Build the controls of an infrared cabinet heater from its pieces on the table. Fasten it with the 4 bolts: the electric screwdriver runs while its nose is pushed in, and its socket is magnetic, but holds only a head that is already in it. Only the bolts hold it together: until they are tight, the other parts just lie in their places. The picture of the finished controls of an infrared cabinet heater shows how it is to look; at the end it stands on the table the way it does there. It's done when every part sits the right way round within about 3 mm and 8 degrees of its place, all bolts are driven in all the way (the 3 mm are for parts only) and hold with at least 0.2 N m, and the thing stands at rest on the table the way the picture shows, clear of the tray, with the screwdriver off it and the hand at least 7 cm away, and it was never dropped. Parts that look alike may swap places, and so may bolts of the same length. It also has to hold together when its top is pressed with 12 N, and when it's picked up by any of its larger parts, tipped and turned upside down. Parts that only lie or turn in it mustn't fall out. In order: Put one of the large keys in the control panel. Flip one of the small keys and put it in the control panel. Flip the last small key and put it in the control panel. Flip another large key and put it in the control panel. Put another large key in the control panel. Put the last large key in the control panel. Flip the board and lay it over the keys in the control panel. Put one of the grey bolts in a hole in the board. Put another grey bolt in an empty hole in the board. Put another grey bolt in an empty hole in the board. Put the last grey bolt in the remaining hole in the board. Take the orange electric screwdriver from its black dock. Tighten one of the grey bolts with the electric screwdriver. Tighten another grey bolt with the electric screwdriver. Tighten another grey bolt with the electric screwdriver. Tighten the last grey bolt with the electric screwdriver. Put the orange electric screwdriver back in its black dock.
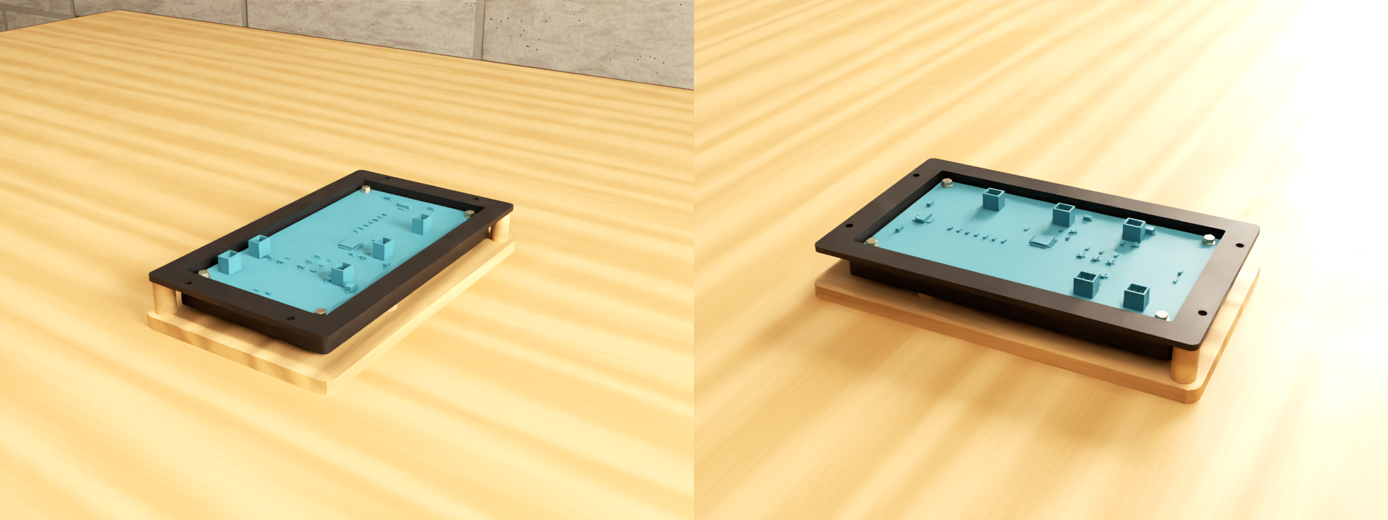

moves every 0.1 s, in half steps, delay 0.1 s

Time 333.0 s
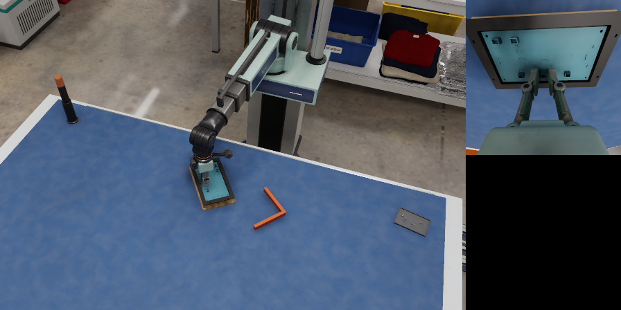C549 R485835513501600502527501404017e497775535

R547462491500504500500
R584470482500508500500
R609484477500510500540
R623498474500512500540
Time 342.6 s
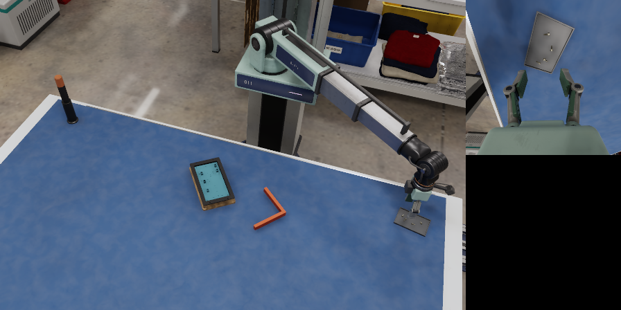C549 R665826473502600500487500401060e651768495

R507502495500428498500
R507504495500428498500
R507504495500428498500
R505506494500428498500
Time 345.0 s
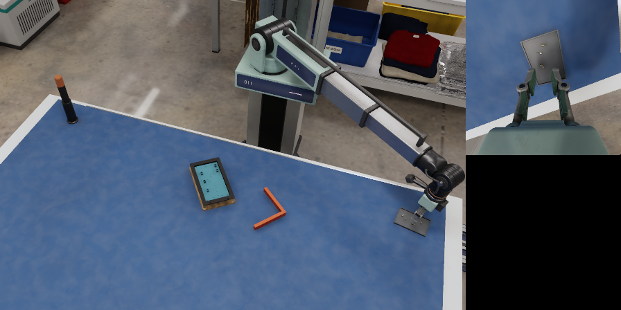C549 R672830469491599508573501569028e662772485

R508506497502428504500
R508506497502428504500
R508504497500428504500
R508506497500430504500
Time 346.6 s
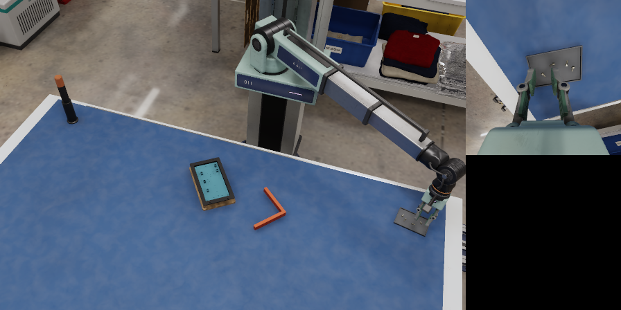C549 R676834467489598485421500561028e668776494

R504504498498438502500
R502502496498450500500
R502502496498458500500
R500502498498466500500
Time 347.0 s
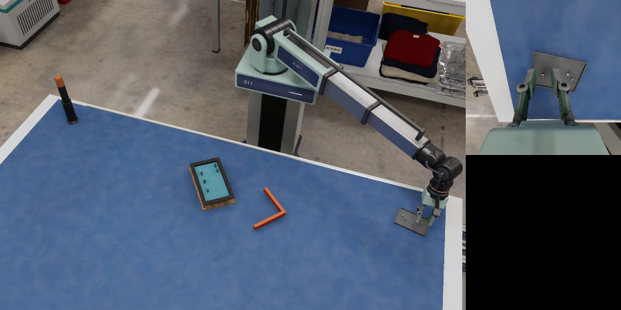C549 R677834467494598481405500531028e666776496

R500500498498474500500
hold
R500500500500494500500
R500500500
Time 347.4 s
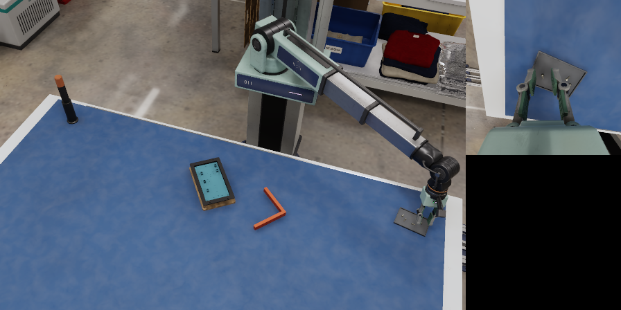C549 R677835466498598479401501512028e664777497

hold
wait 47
R500502500500500500483
R502514500504496500500
R506530503508492501500
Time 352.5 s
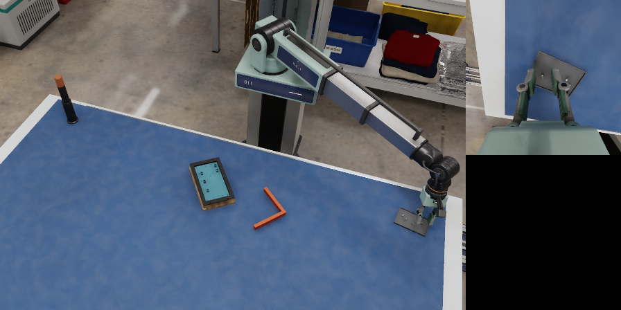C549 R677835466499598480401501511028e664777497

R506536503508492501500
R504532502506496501500
R500520502
R500512500
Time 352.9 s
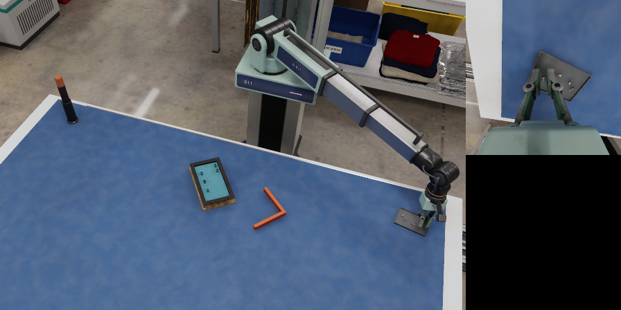C549 R678840466499599483400500507011e665781495

R500506500
R500504500
hold
hold
hold
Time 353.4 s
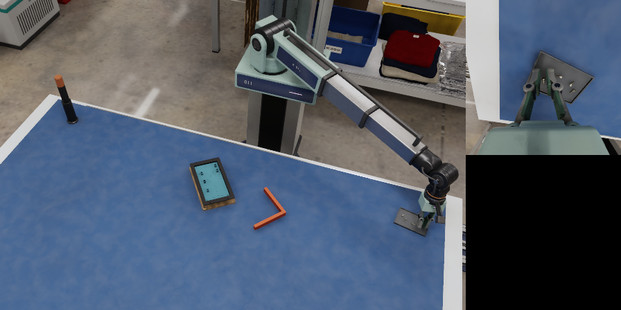C549 R678841466499599484400500507011e665782495

R500504500500500500495
R500504500500500500495
R500504500500500500495
R500504500500500500495
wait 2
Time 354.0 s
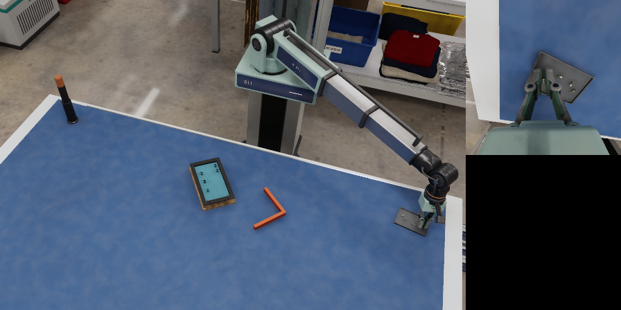C549 R678841466499599484400500507006e665782495

hold
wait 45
R500502500
R500490500
R498474500
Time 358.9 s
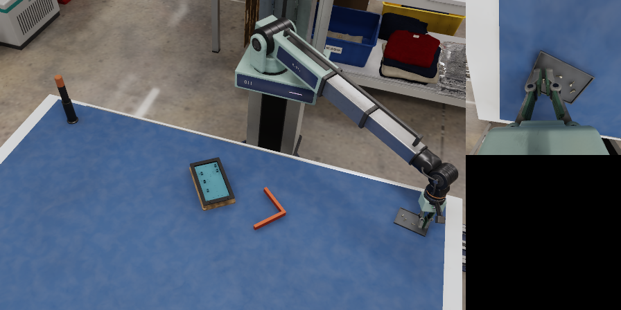C549 R678841466499599484400500507006e665782495

R479452504496504502500
R453436509490508501500
R420438518484512502500
R393450525480516502500
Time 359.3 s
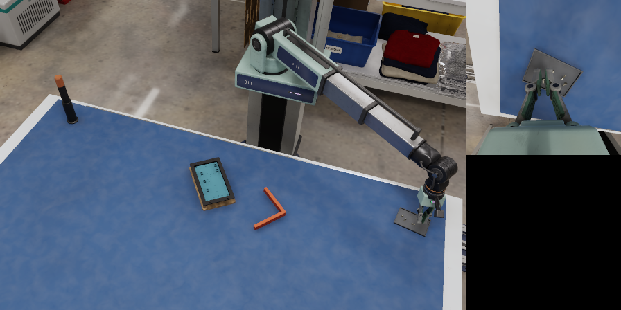C549 R674833467498598481401500510006e662777497

R376468530476520504500
R368480531474522503500
R366490529473522505500
R367494527473522507500
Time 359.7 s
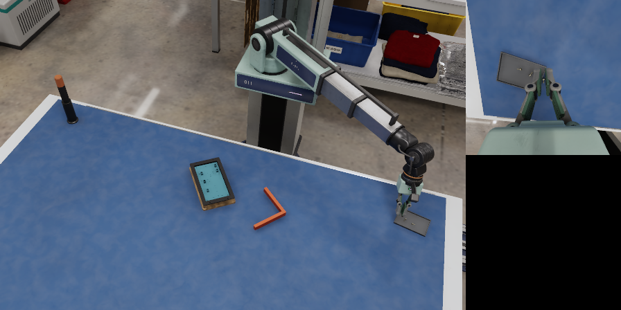C549 R653827472493594468402500521006e646772509

R371500527473522507500
R371502527473522507500
R371502525473522509500
R369500521475522510500
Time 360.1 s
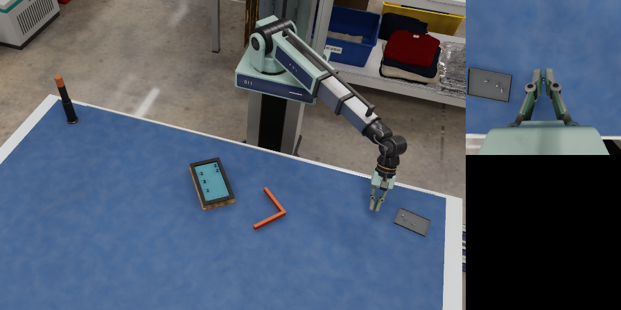C549 R631827477485588455406501533006e629774522

R367498521475522512500
R365494520475522512500
R365496524475522513500
R365500524476522514500
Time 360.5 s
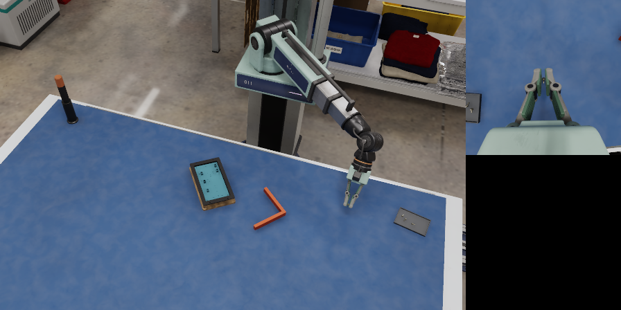C549 R609827481473579445411501545006e615778532

R367504525476522514500
R369504525476522516500
R371504527476522516500
R371502527478522516500
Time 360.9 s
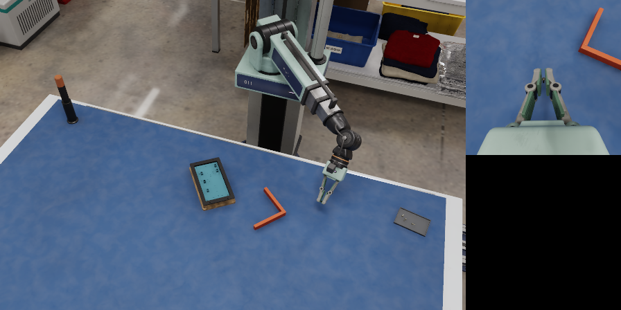C549 R586827485460568439417501556006e601783540

R371498525478522516500
R373496523478522518500
R373496523480522520500
R371500523480522520500
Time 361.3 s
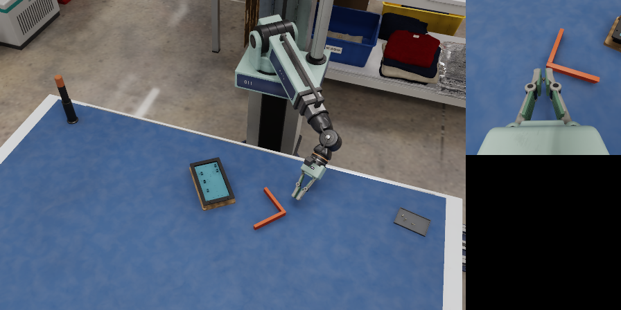C549 R565827489446556437425501566006e589788547

R369502525480524520500
R366506529482524520500
R367504527482524520500
R365500524482522520500
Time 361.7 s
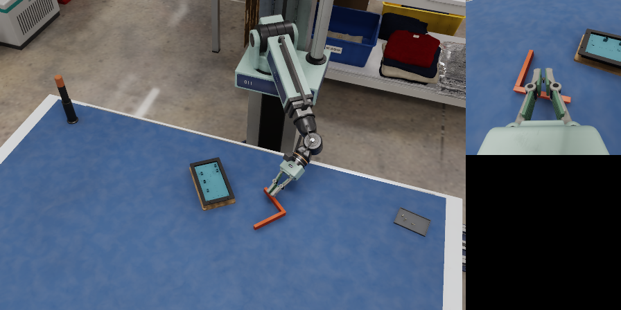C549 R542827494432542440434501575006e577794550

R365502522484522522500
R367504523484522522500
R378510518486522521500
R392514515488520519500
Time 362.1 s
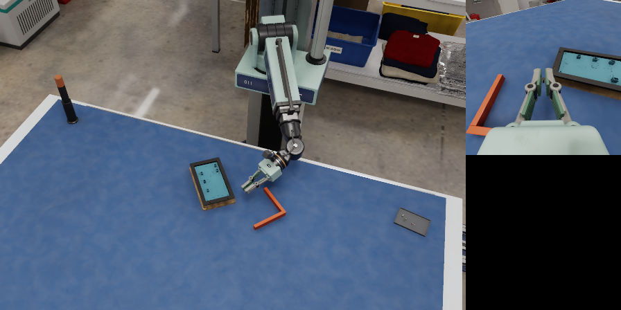C549 R520827498421527445443501582006e565800551

R423520510493514513500
R455524507495508510500
R481520504
hold
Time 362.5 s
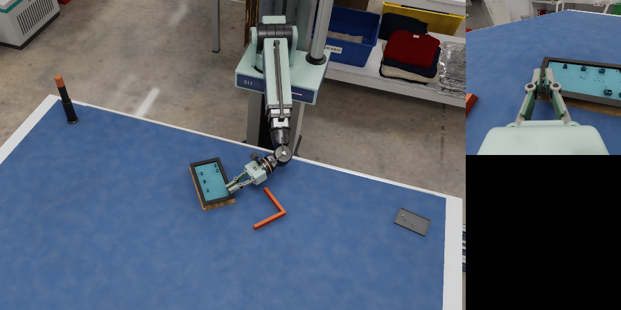C549 R508830500416519450449501586006e556807550

R498504502500502500500
hold
hold
hold
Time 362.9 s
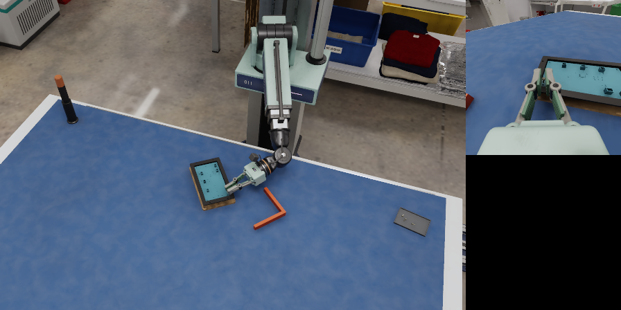C549 R507832500415518451450501587006e556809550

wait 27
R500502498
R500504498
R500508496500500502500
R500510496
R500510498
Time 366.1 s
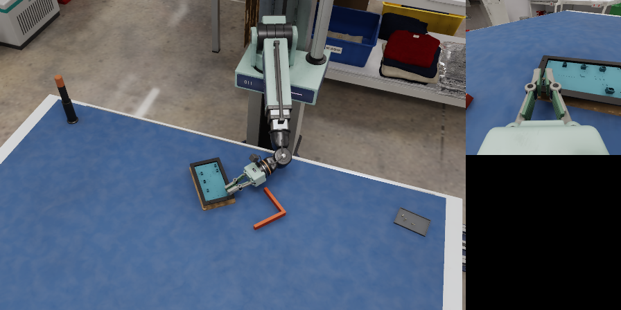C549 R507832500415518451450501587006e556810550

hold
R500504500
R500504500
R500504500
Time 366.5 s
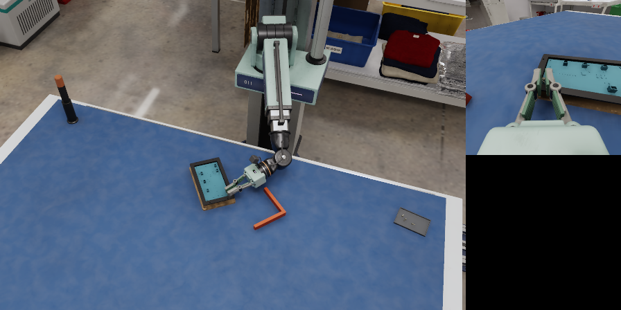C549 R507833500415517451450501587006e556811549

R500504500
hold
R500504500
hold
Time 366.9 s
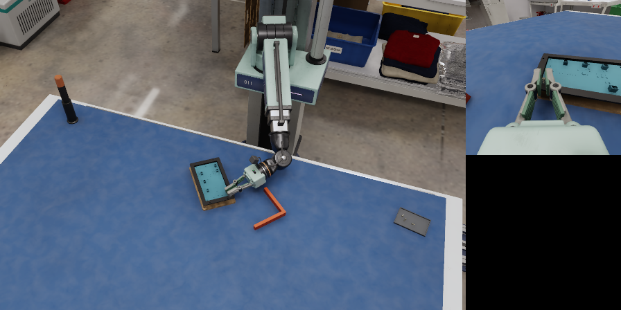C549 R507834500415517451450501587006e556812549

hold
hold
R502502500
hold
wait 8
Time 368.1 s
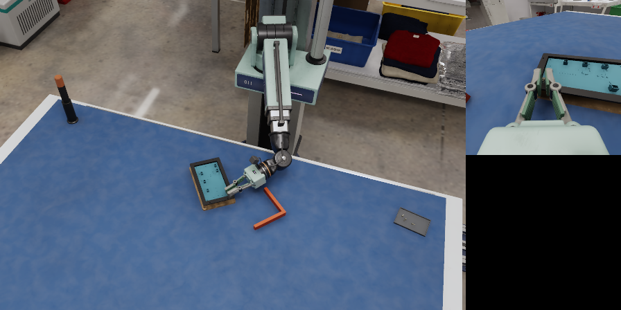C549 R507834500415517451450501587006e556812549

hold
R500500500
hold
R500500500500500498507
hold
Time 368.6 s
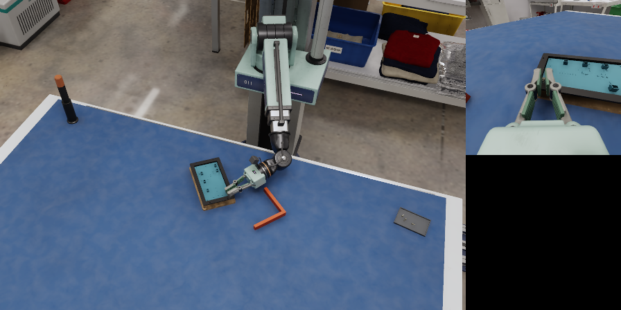C549 R507834500415517451450501587006e556812549

hold
hold
hold
hold
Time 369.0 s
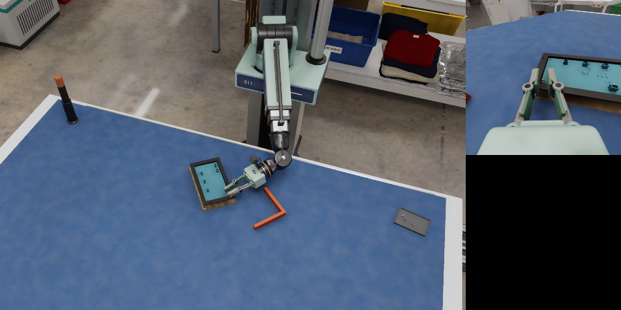C549 R507834500415517451450501587013e556812549

hold
hold
hold
hold
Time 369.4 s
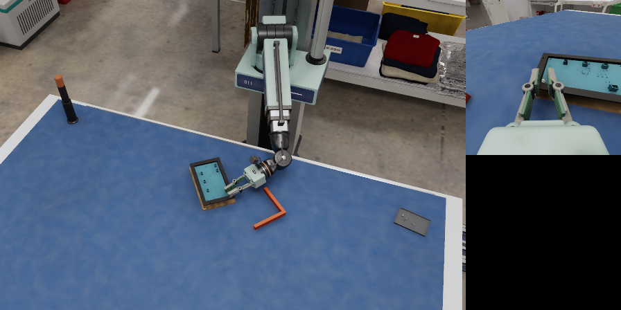C549 R507834500415517451450501587013e556812549

hold
hold
hold
hold
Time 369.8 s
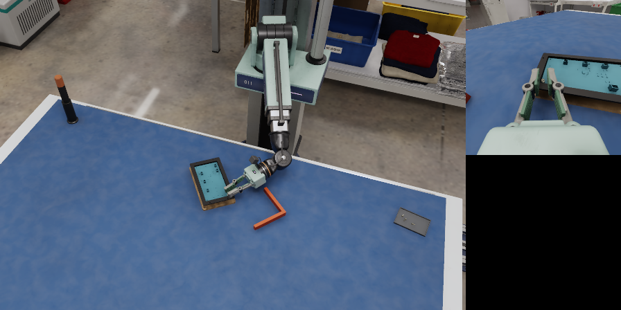C549 R507834500415517451450501587013e556812549

hold
hold
hold
hold
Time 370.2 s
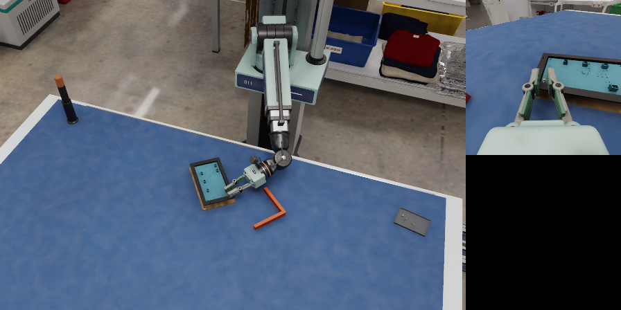C549 R507834500415517451450501587013e556812549

hold
hold
hold
hold
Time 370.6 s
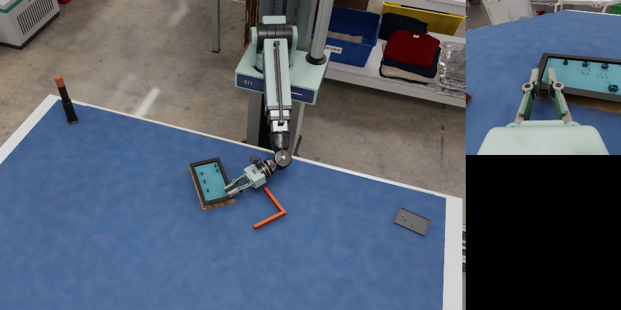C549 R507834500415517451450501587013e556812549

hold
hold
hold
hold
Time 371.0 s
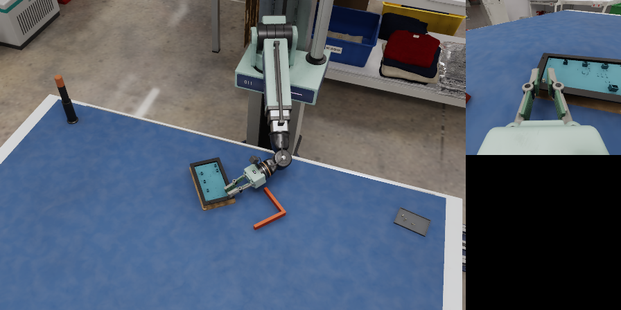C549 R507834500415517451450501587013e556812549

hold
hold
hold
hold
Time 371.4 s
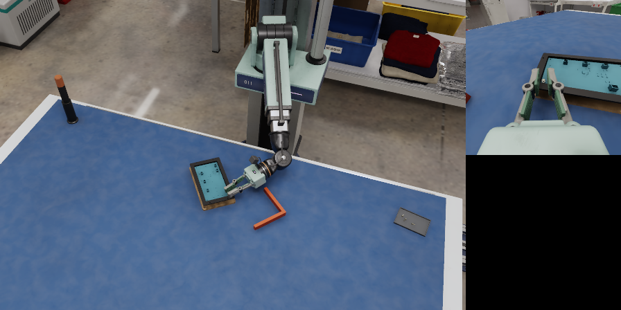C549 R507834500415517451450501587013e556812549

hold
hold
hold
hold
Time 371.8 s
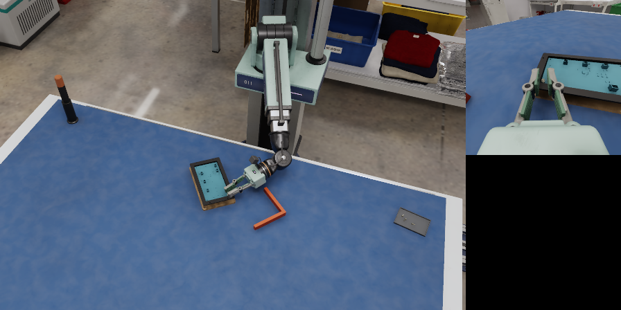C549 R507834500415517451450501587013e556812549

hold
hold
hold
hold
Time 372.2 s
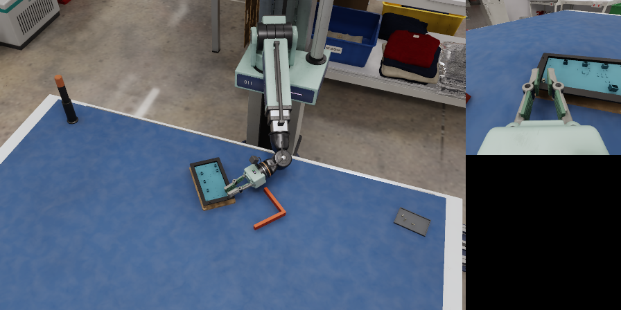C549 R507834500415517451450501587013e556812549

hold
hold
hold
hold
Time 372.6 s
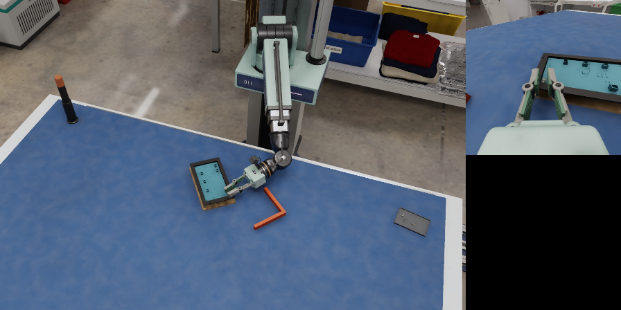C549 R507834500415517451450501587013e556812549

hold
hold
hold
hold
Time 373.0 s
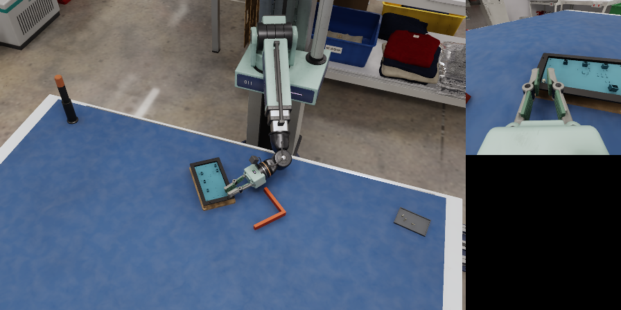C549 R507834500415517451450501587013e556812549

hold
hold
hold
hold
